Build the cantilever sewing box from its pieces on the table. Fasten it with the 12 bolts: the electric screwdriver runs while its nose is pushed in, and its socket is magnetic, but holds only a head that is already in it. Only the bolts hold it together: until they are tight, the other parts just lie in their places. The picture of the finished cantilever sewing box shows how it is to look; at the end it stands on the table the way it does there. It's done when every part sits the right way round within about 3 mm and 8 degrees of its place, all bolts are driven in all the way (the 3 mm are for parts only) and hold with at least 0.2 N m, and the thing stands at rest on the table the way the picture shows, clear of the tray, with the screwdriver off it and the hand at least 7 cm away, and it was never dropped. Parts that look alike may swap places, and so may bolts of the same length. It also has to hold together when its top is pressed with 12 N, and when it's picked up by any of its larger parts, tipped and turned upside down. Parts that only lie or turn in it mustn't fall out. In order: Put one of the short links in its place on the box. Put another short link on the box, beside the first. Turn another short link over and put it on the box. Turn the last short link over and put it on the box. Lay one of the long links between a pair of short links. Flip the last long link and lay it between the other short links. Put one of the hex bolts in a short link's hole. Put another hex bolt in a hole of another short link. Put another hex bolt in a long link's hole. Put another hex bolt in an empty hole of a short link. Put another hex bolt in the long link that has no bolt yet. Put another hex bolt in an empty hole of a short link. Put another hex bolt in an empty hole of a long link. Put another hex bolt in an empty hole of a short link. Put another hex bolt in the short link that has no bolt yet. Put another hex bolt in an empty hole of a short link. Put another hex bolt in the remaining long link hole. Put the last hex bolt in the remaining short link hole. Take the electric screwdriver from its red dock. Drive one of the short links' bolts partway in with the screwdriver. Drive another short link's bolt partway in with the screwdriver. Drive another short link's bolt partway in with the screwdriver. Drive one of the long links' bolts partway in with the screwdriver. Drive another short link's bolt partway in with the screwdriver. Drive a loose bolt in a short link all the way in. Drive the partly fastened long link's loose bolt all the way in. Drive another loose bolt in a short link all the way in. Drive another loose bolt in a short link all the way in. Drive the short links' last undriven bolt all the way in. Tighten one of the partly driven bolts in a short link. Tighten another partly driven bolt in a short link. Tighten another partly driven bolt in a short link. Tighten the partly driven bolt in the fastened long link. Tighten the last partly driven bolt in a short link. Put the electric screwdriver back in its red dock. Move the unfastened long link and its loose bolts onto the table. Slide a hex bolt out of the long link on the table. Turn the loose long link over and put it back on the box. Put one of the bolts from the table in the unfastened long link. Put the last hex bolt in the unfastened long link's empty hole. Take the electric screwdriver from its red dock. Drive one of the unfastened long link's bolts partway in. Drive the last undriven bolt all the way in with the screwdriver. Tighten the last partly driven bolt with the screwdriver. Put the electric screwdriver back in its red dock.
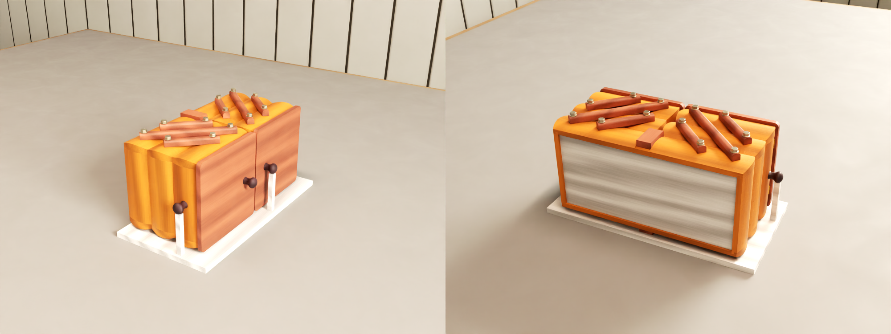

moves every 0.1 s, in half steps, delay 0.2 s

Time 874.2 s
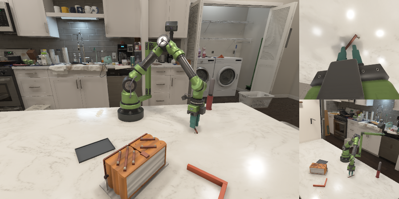C519 R560603427500600500425500434022e520495471

R505500493500554500500
R503500495500552500500
R503498493500548500500e512514520
R503498495500542500500
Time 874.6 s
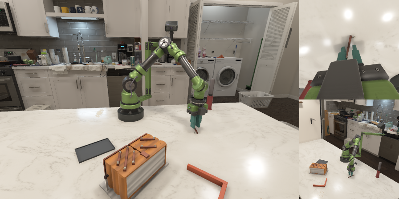C519 R561603426500600500404500471022e523498474

R502500498500532500500
R502500500500522500500
R500500500498512500500
hold
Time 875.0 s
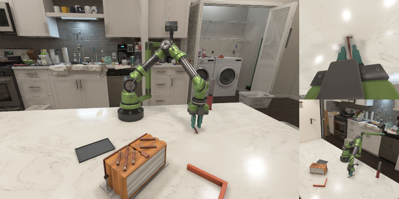C519 R562603425500600501400500499022e525501477

hold
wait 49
R500506500500500500494
R500514498
R500518498
